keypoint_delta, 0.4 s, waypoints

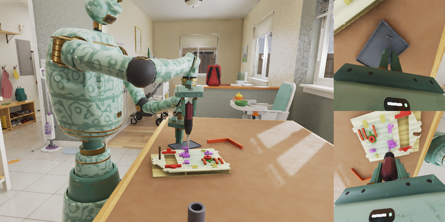R 93 199 913, 0 100 1, -99 0 -12, 34. L 65 379 1074, 0 100 -1, -84 0 55, 8. Base. Camera 410, 0 20 98, 100 0 0

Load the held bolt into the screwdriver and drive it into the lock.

R501505500489500500508500502 L500500500497501503504501498
